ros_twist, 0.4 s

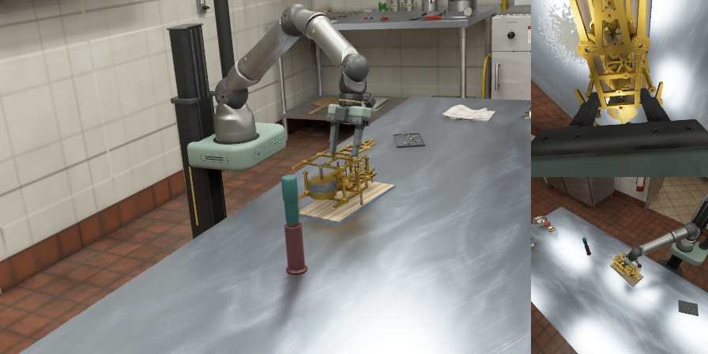R 600 -302 905, -5 -33 -94, 99 -16 0, 62. Base. Camera 1361 -1894 1443, -51 80 -32, 85 51 -9

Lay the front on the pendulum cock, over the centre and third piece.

twist: {linear: {x: 0.000, y: 0.000, z: -0.009}, angular: {x: 0.01, y: 0.00, z: -0.02}}
gripper: {position: 0.052}
cmd_vel: {linear: {x: 0.000, y: 0.000}, angular: {z: 0.000}}
